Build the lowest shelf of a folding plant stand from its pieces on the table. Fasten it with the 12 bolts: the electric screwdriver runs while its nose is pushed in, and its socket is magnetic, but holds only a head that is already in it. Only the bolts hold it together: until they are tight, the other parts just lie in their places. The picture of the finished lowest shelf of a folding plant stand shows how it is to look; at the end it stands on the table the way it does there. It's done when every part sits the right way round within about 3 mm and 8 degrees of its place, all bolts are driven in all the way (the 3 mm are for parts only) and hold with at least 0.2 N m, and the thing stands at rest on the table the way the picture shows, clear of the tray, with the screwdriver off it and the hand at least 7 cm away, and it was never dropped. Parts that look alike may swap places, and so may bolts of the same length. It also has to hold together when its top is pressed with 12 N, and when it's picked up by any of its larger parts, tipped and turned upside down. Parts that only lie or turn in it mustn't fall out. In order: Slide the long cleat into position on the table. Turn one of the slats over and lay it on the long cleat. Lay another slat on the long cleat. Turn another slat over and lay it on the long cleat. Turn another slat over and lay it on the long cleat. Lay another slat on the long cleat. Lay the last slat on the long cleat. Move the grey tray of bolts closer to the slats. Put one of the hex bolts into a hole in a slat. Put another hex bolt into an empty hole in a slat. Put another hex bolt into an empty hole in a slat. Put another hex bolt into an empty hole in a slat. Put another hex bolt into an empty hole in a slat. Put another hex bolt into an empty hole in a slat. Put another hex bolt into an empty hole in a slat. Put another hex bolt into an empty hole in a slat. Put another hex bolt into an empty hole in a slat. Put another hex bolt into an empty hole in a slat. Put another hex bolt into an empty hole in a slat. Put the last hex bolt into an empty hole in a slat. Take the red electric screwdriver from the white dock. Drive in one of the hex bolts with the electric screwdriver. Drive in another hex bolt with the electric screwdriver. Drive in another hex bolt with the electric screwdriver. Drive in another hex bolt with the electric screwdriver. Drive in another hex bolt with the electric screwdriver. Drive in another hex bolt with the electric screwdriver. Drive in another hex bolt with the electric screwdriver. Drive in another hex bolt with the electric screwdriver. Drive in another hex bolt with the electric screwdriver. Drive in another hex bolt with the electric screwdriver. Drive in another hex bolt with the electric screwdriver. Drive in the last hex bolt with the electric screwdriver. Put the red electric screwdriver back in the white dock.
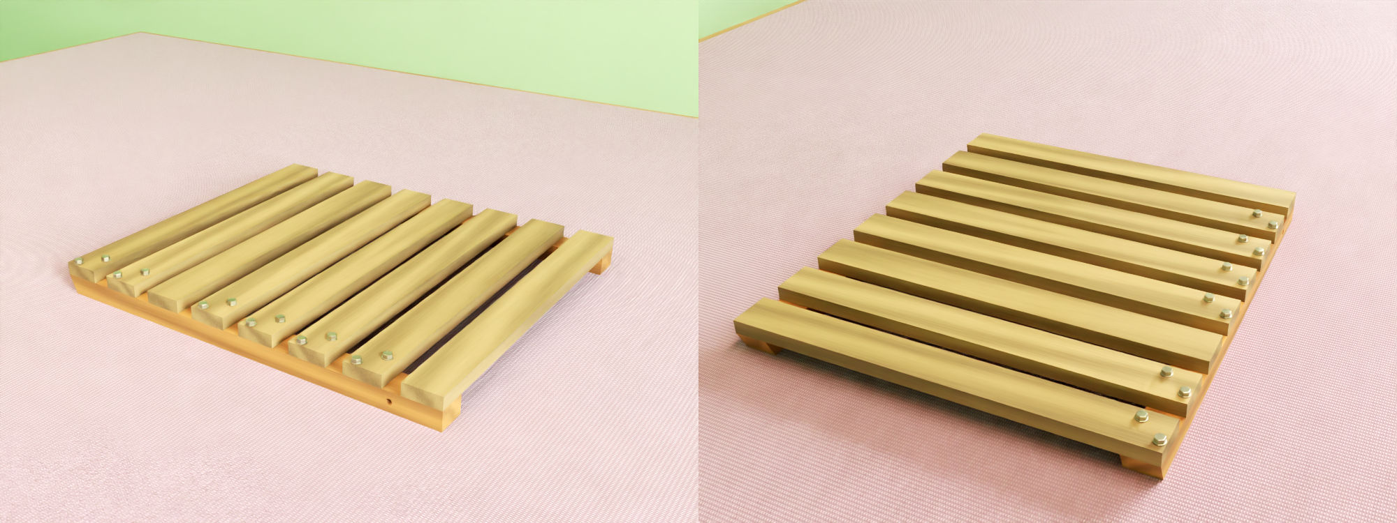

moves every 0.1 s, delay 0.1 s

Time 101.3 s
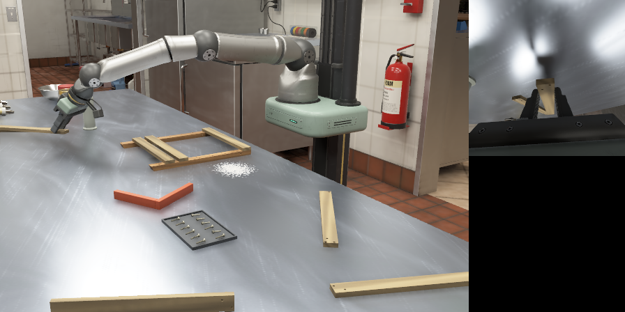C517 R355607655437576516470495405026e475539674

R500509500
R500509500500500500500
R499507501
R499504504500501500500
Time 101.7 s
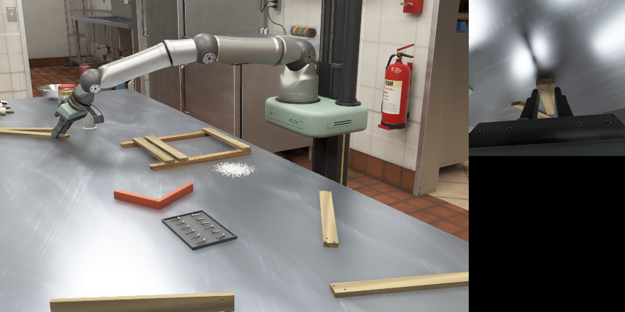C517 R355611655437576516469495405026e475542673

R499501506
R499500509500502500500
R498500511500504500500
R498500512500504500500
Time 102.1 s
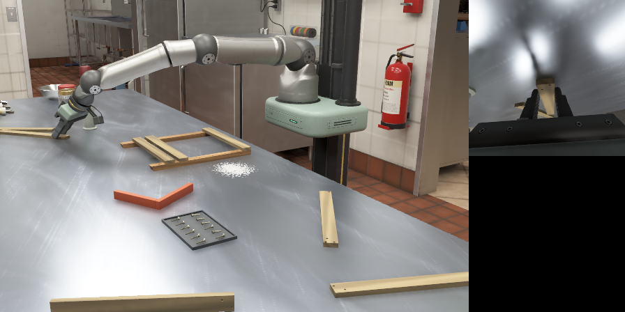C517 R354611658437576518467495406026e474542674

R498500512500504500500
R499499512500505500500
R499499513500505500500
R500500512500505500500
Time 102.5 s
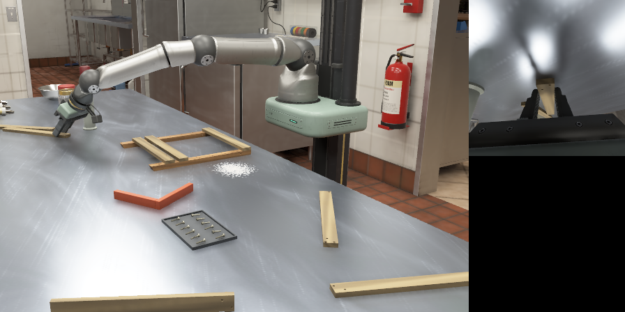C517 R353611664439576522460494408026e473543676

R501500510500505500500
hold
R499500499
R498501496
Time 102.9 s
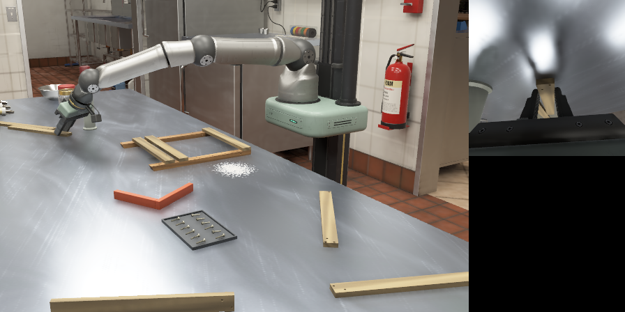C517 R353611667440576525456494410026e473543677

R498501495
R499499497500500500500
hold
R500500500
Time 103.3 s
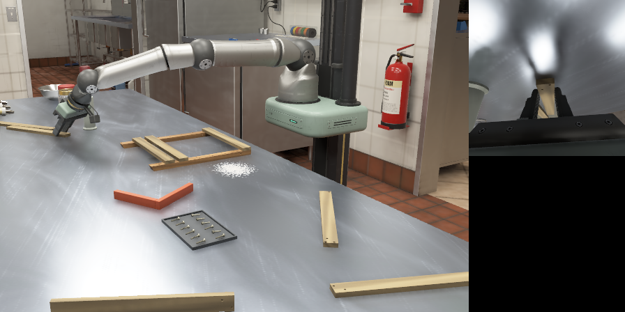C517 R353611666440576525455495411026e472546678

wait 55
R502500498
R505500494500501500500
R508500490500503500500
R511500487500503500500
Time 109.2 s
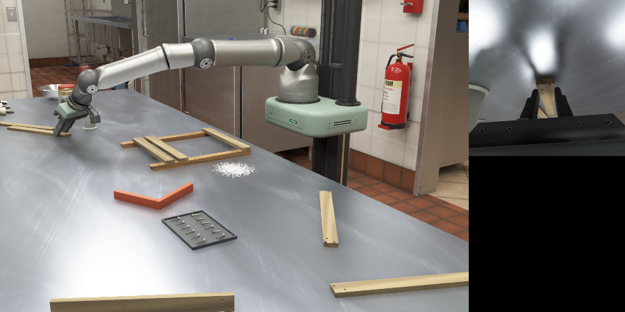C517 R354611664440576525455494411026e473546677

R514500484500503500500
R515499482500504500500
R515499483500504499500
R514500485500504499500
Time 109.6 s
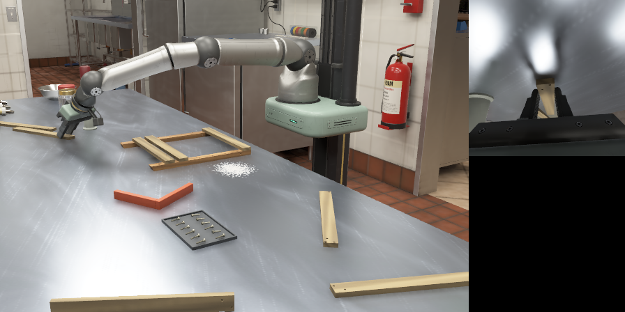C517 R359611658442576529450494413026e476544671

R512500488500504500500
R509501493500504500500
R506500500500504500500
R503500506500504500500
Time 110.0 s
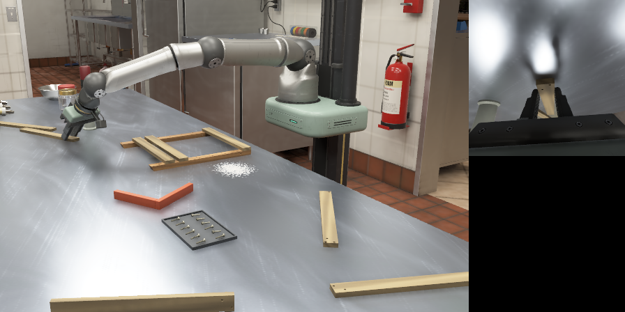C517 R364611652444576532445495417026e479544666

R501500510500504500500
R501500512500505500500
R500500512500506500500
R499500512500505500500
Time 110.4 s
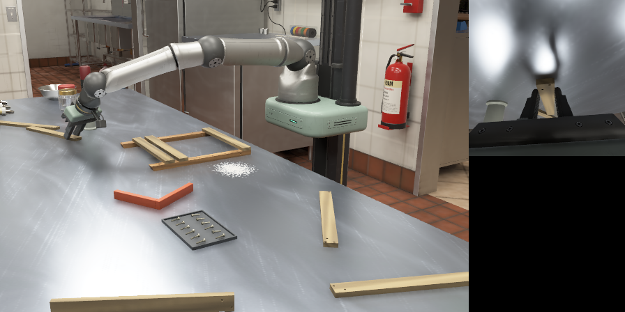C517 R365611656446576536440494420026e479543666

R499500512500503500500
R501499512500502500500
R501500512500502500500
R501500511
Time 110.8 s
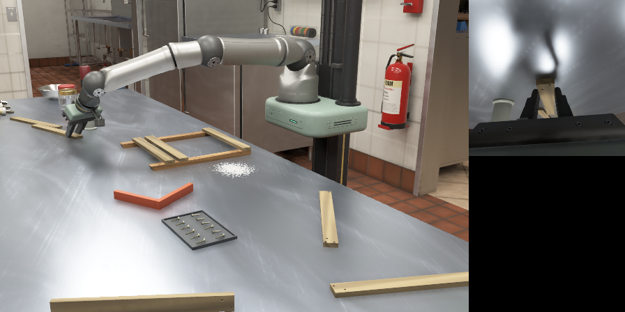C517 R364611662448576538436494424026e479542667

R501499511
R501499511
R500500510
R499500508
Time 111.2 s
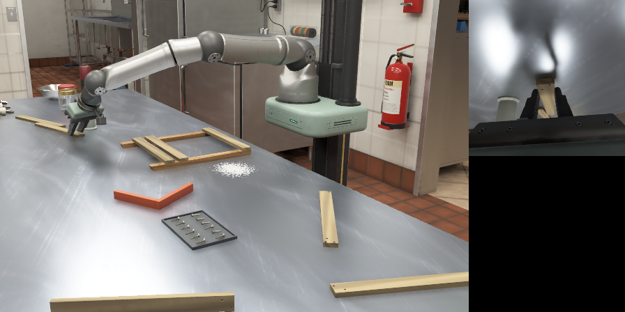C517 R365611667448576539435494424026e479539667

R498498504
R497496499
R497494496
R497491496
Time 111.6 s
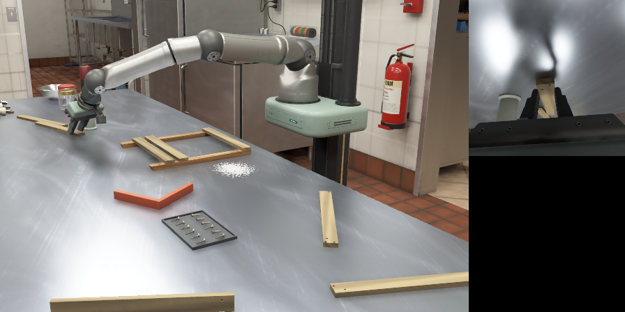C517 R364610668448576539435494424026e478539668

R497487496
R496485496
R496487497
R497490498
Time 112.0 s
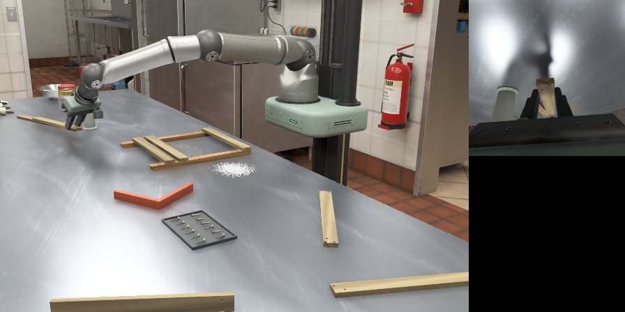C517 R363605666448576539435494424026e477539670

R499494498
hold
hold
hold
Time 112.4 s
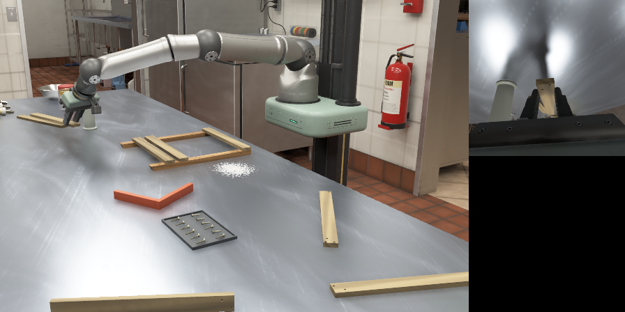C517 R362602666448576539435494424026e477539671

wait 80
R503501497
R506502493500501500500
R509503489500502500500
R511504486501503500500
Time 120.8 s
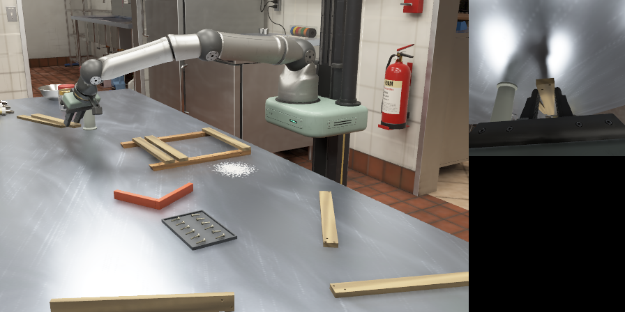C517 R363603664449576539434494425026e478538669

R514505483501504500500
R515507479500504500500
R516507479500503500500
R515506480500503500500
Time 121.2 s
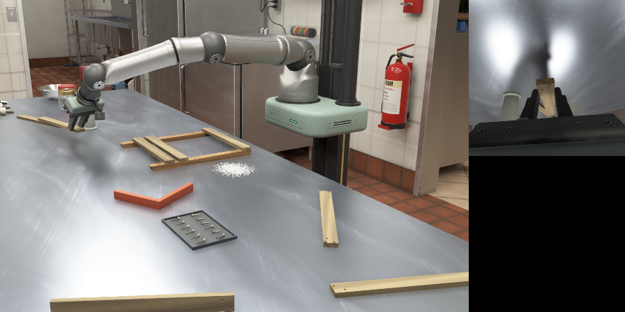C517 R369605657451576542430495428026e481540665

R513505484500503500500
R510506488500503500500
R507506493
R503507496
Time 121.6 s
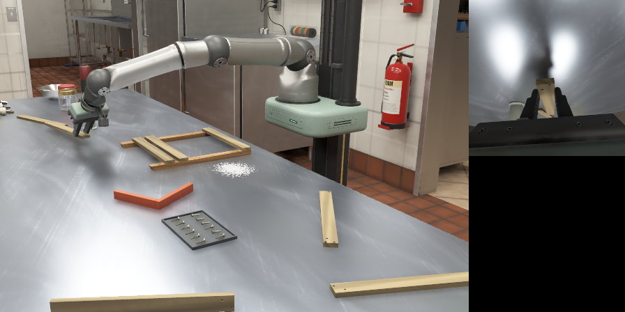C517 R374608650453576544427495432026e483543661

R501508499500501500500
R500507501
R501504505500503500500
R502501508500505500500
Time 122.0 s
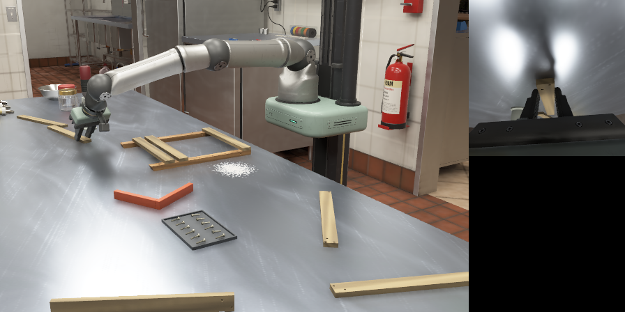C517 R375611649453576545426495433026e483545661

R502500510500505500500
R502500511500505500500
R501500512500505500500
R500500512500506500500
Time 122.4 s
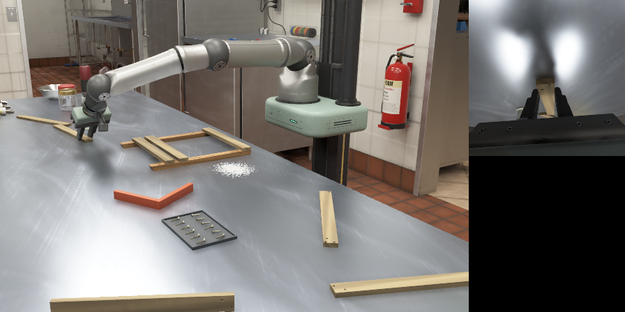C517 R376611653457576548422494438026e483545662

R499500511500505500500
R498500510500503500500
R497500510
R496500510
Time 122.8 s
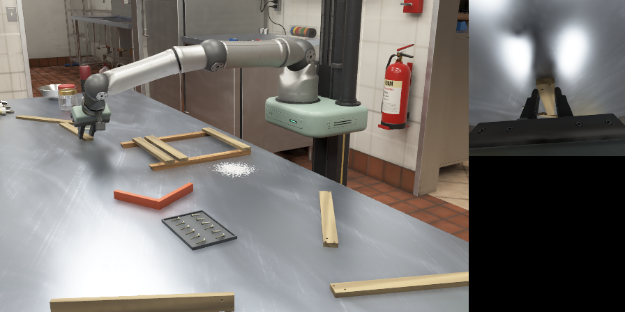C517 R375611658460576551418494443026e481545664

R496500510
R496500510
R495500510
R494499510
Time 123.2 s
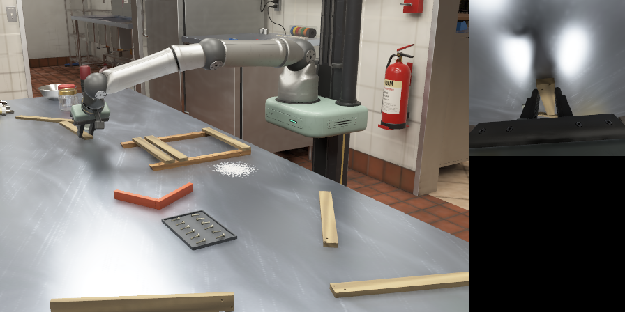C517 R373612662460576551418494444026e480545665

R494499510
R494500510500501500500
R495500509
R496500509
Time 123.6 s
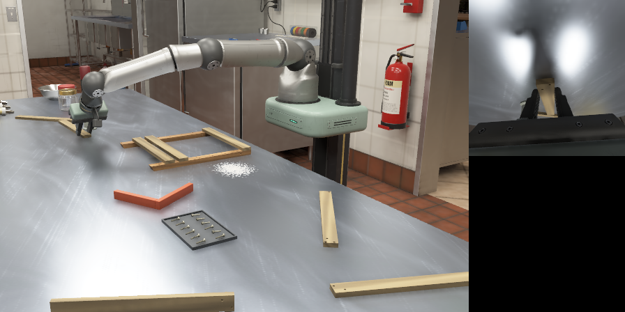C517 R371611667460576551417494444026e478545668

R496500510
R496500510
R497499506
R499497501500499500500
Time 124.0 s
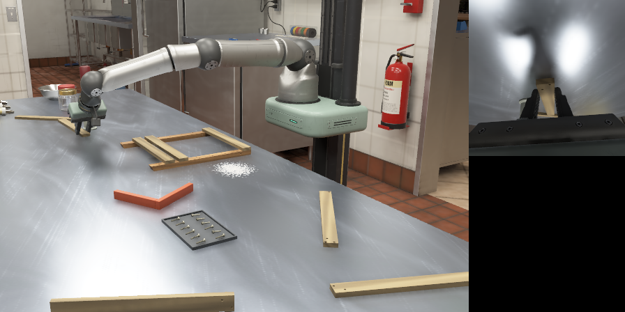C517 R369611671460576551417494444026e477545670

R500496498
R500494495
R501491493
R503489492
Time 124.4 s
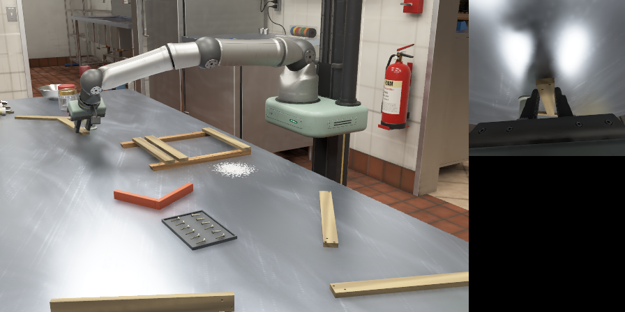C517 R368610670460576551418494443026e477544670

R504487489
R504487489
R503489491
R502492494
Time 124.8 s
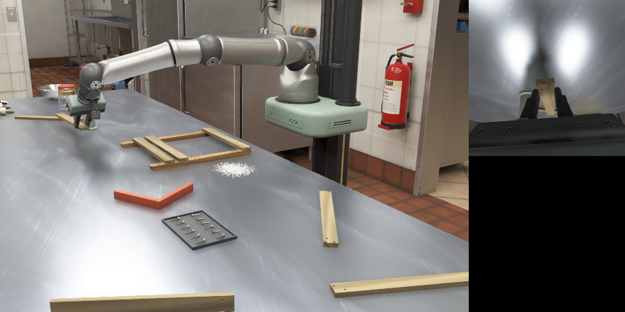C517 R370604666460576551418494443026e478542669

R501497497
R501499499
hold
hold
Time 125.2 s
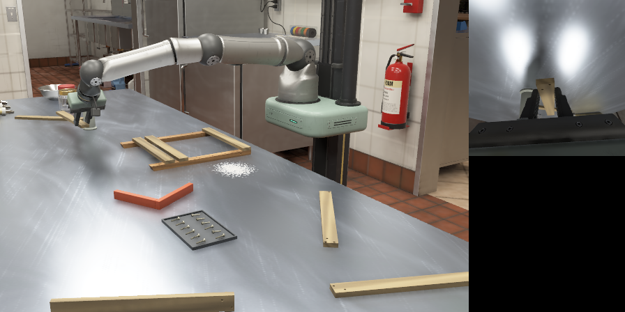C517 R371602664460576551418494443026e478541668

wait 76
R500499500
R500493500
R500484499
R506481490
